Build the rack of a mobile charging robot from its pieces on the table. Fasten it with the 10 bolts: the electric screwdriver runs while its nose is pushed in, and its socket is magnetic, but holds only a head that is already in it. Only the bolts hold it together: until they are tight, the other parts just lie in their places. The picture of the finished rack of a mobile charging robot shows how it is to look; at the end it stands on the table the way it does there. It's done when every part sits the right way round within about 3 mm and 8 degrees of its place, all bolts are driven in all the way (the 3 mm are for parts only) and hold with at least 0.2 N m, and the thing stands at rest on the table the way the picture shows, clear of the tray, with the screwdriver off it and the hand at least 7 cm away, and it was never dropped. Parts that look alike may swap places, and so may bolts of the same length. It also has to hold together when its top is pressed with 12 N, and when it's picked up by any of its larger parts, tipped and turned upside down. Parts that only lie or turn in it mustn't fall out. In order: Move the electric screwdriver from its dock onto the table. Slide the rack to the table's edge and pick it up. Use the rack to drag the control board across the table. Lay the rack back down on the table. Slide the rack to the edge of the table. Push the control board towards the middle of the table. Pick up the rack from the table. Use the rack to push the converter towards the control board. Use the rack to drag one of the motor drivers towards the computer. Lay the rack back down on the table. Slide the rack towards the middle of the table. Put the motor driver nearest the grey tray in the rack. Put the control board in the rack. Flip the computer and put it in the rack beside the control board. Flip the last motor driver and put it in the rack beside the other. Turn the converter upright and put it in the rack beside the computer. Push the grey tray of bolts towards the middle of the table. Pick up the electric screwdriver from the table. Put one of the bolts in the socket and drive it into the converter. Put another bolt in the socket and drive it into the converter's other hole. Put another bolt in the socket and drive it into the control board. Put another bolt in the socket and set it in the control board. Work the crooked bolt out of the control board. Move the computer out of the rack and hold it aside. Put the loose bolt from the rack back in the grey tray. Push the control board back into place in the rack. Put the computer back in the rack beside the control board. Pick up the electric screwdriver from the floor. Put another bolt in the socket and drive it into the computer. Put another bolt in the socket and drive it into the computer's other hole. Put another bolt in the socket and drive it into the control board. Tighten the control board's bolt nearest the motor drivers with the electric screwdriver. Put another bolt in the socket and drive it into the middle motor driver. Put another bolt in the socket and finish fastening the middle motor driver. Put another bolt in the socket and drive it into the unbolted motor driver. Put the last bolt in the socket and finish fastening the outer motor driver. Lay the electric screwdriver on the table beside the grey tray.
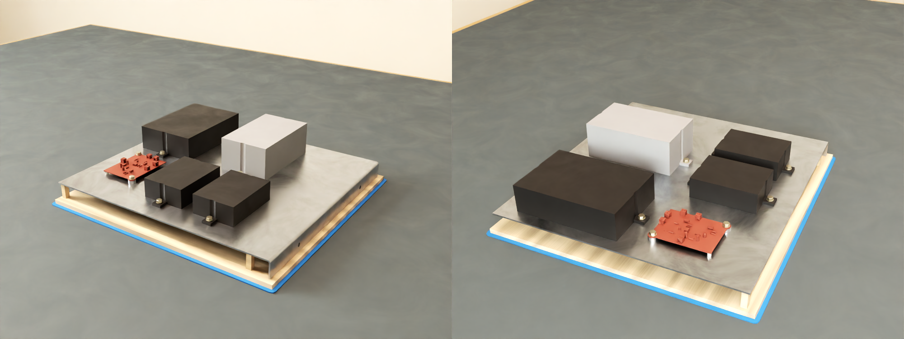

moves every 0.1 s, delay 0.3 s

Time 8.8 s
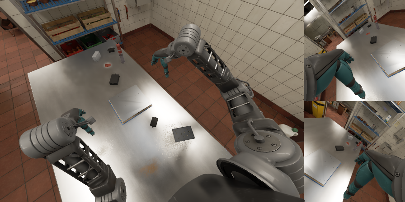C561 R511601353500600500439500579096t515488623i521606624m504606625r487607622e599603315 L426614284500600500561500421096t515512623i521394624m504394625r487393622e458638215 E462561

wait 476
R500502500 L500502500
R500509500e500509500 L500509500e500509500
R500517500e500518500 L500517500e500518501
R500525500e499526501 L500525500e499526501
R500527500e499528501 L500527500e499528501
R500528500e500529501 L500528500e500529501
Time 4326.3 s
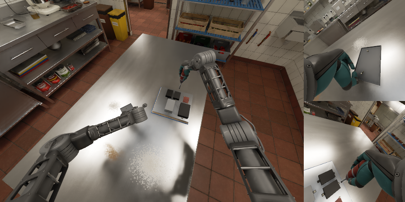C558 R553625378501600495480505598027t516523624i524565625m505566626r490543556e584601275 L460669318499600500595501467002t517465607i518441608m507457574r490460566e407614263 E500558

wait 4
Rt501530490
hold
hold
Ri498485495
Rm501484493
hold
Rt501530490
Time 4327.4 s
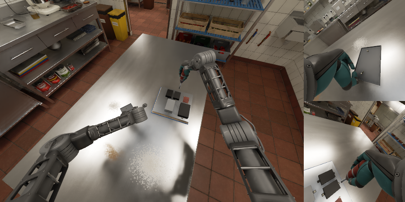C558 R553625378501600495480505598027t515523624i524565625m505566626r490543556e584601275 L460669318499600500595501467002t517465607i518441608m507457574r490460566e407614263 E500558

Rm499484494
hold
hold
Rm500484493
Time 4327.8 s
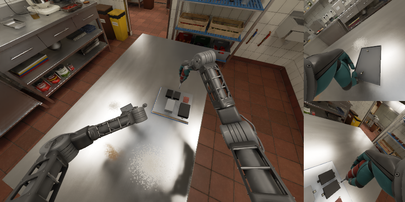C558 R553625378501600495480505598027t515523624i524565625m507566626r490543556e584601275 L460669318499600500595501467002t517465607i518441608m507457574r490460566e407614263 E500558

hold
hold
hold
hold
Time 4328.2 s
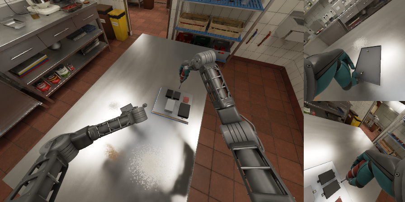C558 R553625378501600495480505598027t515523624i524565625m506566626r490543556e584601275 L460669318499600500595501467002t517465607i518441608m507457574r490460566e407614263 E500558

hold
hold
hold
hold
hold
hold
hold
hold
hold
hold
hold
hold
hold
hold
hold
hold
Rt502530490
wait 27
Rt503530490
hold
hold
Rt502530490
hold
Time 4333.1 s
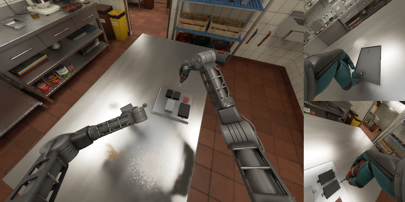C558 R553625378501600495480505598027t515523624i524565625m507566626r490543556e584601275 L460669318499600500595501467002t517465607i518441608m507457574r490460566e407614263 E500558

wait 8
Rt501530490
hold
hold
hold
hold
hold
hold
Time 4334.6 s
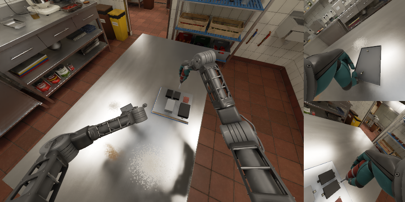C558 R553625378501600495480505598027t515523624i524565625m507566626r490543556e584601275 L460669318499600500595501467002t517465607i518441608m507457574r490460566e407614263 E500558

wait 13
L500501501
L502507505
L504514508
L504517509
L503516507
L501514504
L501511501
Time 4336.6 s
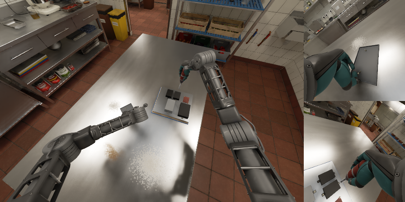C558 R553625379501600495480505598027t515523624i524565625m507566626r490543556e585601275 L461673320499600500595501467002t517465607i518441608m507457574r490460566e408615264 E500558

hold
L500502500
hold
hold
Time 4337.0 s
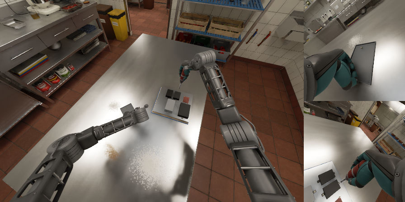C558 R553625378501600495480505598027t515523624i524565625m507566626r490543556e585601275 L461678321499600500595501467001t517465606i518441608m507457574r490460566e411617263 E500558

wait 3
L500501500t500496500i500505500
L500500500
L500499500t500496500
Li500505500
Lt500498500
Lt500497500
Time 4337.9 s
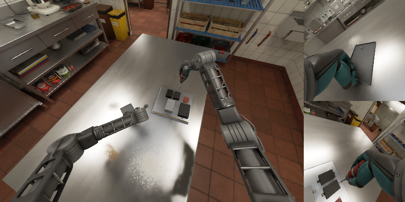C558 R553625379501600495480505598027t515523624i524565625m507566626r490543556e585601275 L461678321499600500595501467000t517462606i519444608m507457574r490460566e411617263 E500558

Lt500500499i500501499
Lt501498498i501503498m500500499r500500499
Lt501496497i501505497m500500497r500500497
Lt501495497i501506497
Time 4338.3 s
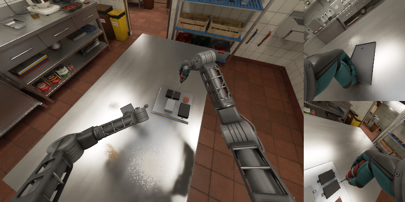C558 R553625379501600495480505598027t515523624i524565625m507566626r490543556e584601275 L461678321499600500595501467000t517460607i519447608m507457574r490460566e411617263 E500558

Lt500494497m500500497r500500497
Lm500500497r500500497
Lm500500497r500500497
Li501506496m500500497r500500497
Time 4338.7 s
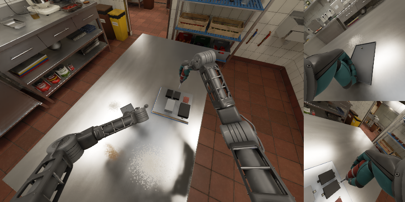C558 R553625379501600495480505598027t515523624i524565625m507566626r490543556e584601275 L461678321499600500595501467000t518461606i519448608m507457572r490460564e411617263 E500558

Lm500500497r500500497
Li501505497m500500497
L500497500t501496498m500500497r500499498
L500495500i501504498
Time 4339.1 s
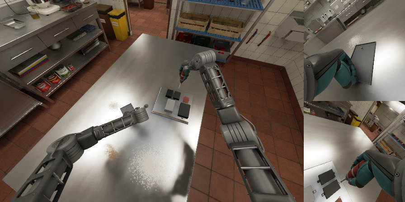C558 R553625378501600495480505598027t515523624i524565625m507566626r490543556e584601275 L461678321499600500595501467000t517461606i519448608m507456568r490460560e411617263 E500558

L500491501t501497498i501503498m500499498r500499499
L501490501m499499500r500499500
L501492501t500498499m499500501r500499501
Li500502499m500500503
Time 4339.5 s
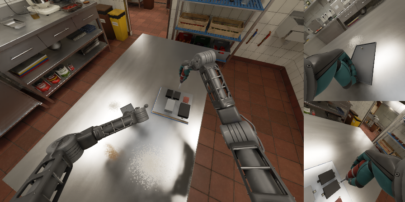C558 R553625378501600495480505598027t515523624i524565625m507566626r490543556e584601275 L461677321499600500595501467000t518461606i519448608m507456565r490459558e410616263 E500558

L500499500r500500502
Lm500500502r500501502
Lm500500502
hold
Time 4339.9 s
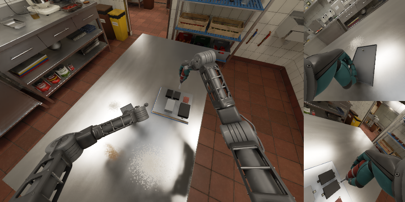C558 R553625378501600495480505598027t515523624i524565625m507566626r490543556e584601275 L461674321499600500595501467000t518461606i520448608m506456565r490458558e410616264 E500558

Lr500500501
hold
hold
Lm500500501
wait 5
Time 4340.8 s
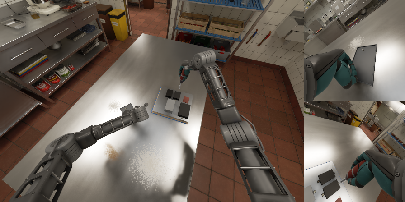C558 R553625378501600495480505598027t515523624i524565625m507566626r490543556e584601275 L461674321499600500595501467000t518461606i519448608m507456569r490459561e410616264 E500558

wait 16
Rt501530490
hold
hold
hold
hold
hold
hold
hold
hold
hold
L499499502499502500500
L498499504498507498500
L496499507498512497500e486491501
L494498509497516496500
L494498511496518495500
L495498510496519494500
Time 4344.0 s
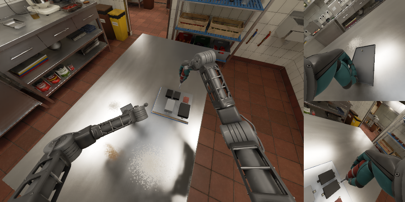C558 R553625379501600495480505598027t515523624i524565625m507566626r490543556e584601275 L461674322501600499592499461000t518461606i519448608m507456569r490459561e409615264 E500558

L495499509497518494500
L495499506497518495500
L496499503497518496500
L498500499498518497500
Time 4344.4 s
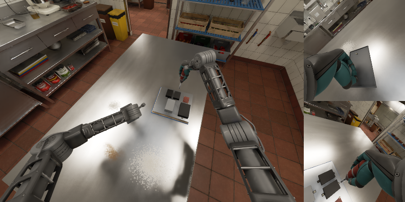C558 R553625379501600495480505598027t515523624i524565625m507566626r490543556e585601275 L459673326506600493579491440000t518461606i519448608m507456569r490459561e402611263 E500558

L500500493500518499500e484492493
L502501483504517503500
L504501474508516505500
L505503468509516506500
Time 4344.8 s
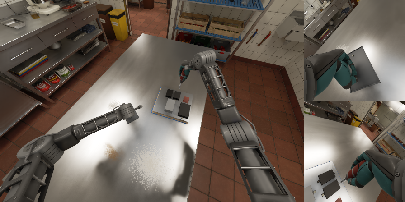C558 R553625379501600495480505598027t515523624i524565625m507566626r490543556e585601275 L458672326509599487561485422000t518461606i519448608m507456569r490459561e395608261 E500558

L505503470507516505500
L504501477505517504500
L502500484503518503500e486492491
L501501488501519502500
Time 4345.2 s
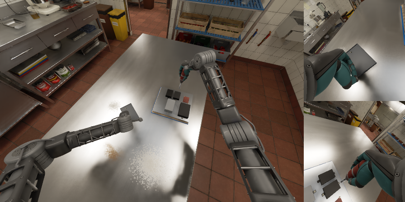C558 R553625378501600495480505598027t515523624i524565625m507566626r490543556e584601275 L459673316499600497541497409000t518461606i519448608m507456569r490459561e389607256 E500558

L500501490500519501500
L500500491500519500500
L500500492500519500500
L500500492500520500500
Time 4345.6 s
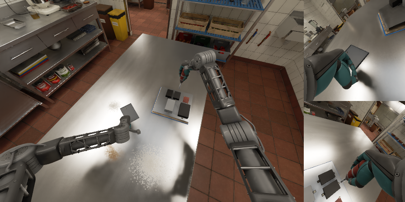C558 R553625379501600495480505598027t515523624i524565625m507566626r490543556e585601275 L460674309495600501516502401000t518461606i519448608m507456569r490459561e383605252 E500558

L500500493500520501500e487487492
L500500492500519501500
L500500493500519500500
L499500493500519500500
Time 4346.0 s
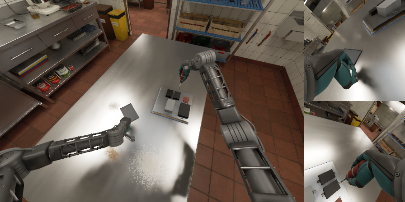C558 R553625379501600495480505598027t515523624i524565625m507566626r490543556e584601275 L460674305495600503488502401000t518461606i519448608m507456569r490459561e378601248 E500558

L499499493500519500500
L500499492500519500500
L500500492500520500500
L500500492500520501500
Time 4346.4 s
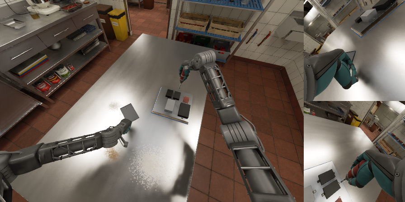C558 R553625378501600495480505598027t515523624i524565625m507566626r490543556e584601275 L459674302495600505462502408000t518461606i519448608m507456569r490459561e373596244 E500558

L500500493501519501500e495487499
Rm499483493 L500500493501519500500
R498499498499500502500 L500500493500519500500
R494498492496499505500 L500500492500519500500
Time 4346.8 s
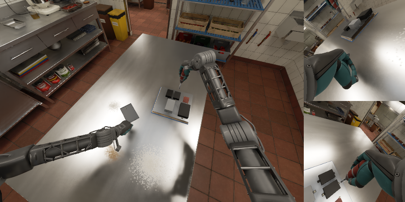C558 R553625378501600495480505598027t515523624i524565625m507566626r490543556e584601275 L460674299495600506437502422000t518461606i519448608m507456569r490459561e370592242 E500558

R487498485492498509500 L500500492500520500500
R479500477489497512500 L499500492500520501500
R473503472488497514500t502530490 L499500493501519501500
R470504469487497515500 L500500492501519500500
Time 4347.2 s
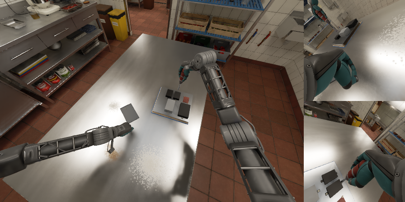C558 R552625376496600491479508597027t515523624i524565625m506566626r490543556e585602275 L460674296497600509419503442000t518461606i519448608m507456569r490459561e369587242 E500558

R470505468487496515500 L500500491500520500500
R470506468487496515500 L500500493500520501500
R469509468487496515500 L500500493501519501500e503492507
R467513467487497515500 L500500492501519500500
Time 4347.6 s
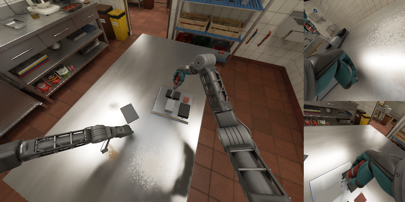C558 R540626364477594474472520594027t515523624i524565625m506566626r490543556e583606273 L459674292499599510406503467000t518461606i519448608m507456569r490459561e368581244 E500558

R466519466487497515500 L499501490500520500500
R466524467487496515500 L500500492500520500500
R467528469487496515500e494523483 L501500492501520500500
R467530469488497514500e498520482 L501499492501520499500
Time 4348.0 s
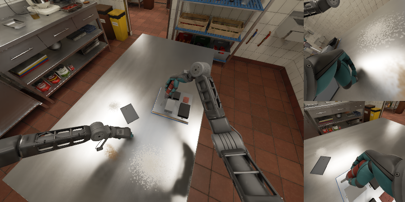C558 R526631349461581457462529588027t515523624i524565625m506566626r490543556e580614269 L459674289501599511400502493000t518461606i519448608m507456569r490459561e370577247 E500558

R468530468488497513500e500518482 L500500491501520499500
R465527467489497514500e499516483 L500499492500520499500
R464525467488497514500e500515484 L500500492501519500500
R464521466488497514500e499513485 L500500492501519500500
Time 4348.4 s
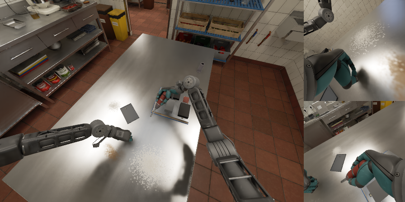C558 R512641335448563442452535580027t515523624i524565625m506566626r490543556e577623262 L460673286505599511402503522000t518461606i519448608m507456569r490459561e370578248 E500558

R465521466489497513500e497512485 L500501493501519500500
R467524468492498510500e496511486 L500501494500519500500
R471526473494499507500e497509488 L500502495500517500500
R478524478496500504500 L500504496500512500500
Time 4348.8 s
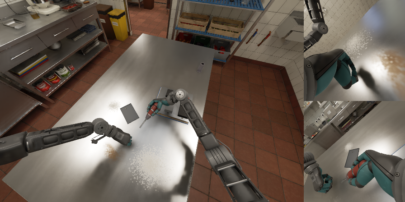C558 R496650321441541430441537572027t515523624i524565625m506566626r490543556e576630255 L460673282509599511412503548000t518461606i519448608m507456569r490459561e372580249 E500558

R483520483 L500506497500506500500
R486517485t503530490 L500509498500502501500
R490512489 L499509499
R495505494 L500505500
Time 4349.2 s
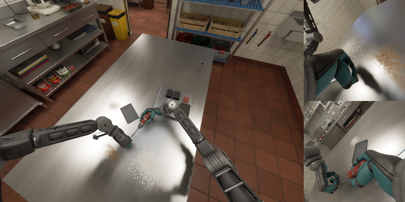C558 R485660310439530426436537568027t514523624i524564625m506566626r490543556e575634250 L460675280511599509424503565000t518461606i519448608m507456569r490459561e374581253 E500558

hold
hold
hold
hold
